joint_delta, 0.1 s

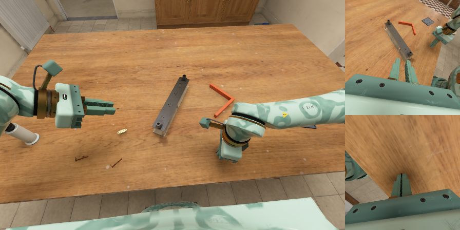R joints 83 52 -103 137 -145 94 -11, 318 -184 27, -3 2 -100, 95 -31 -3, 2. L joints 24 48 -11 132 107 -85 5, 427 154 177, 28 -75 -60, -92 -39 6, 15. Torso joints 255. Base. Camera 171 -6 516, 54 -5 -84, -8 -100 0

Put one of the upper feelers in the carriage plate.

R489506572464603494551498 L579471428506465446504500 B500500500
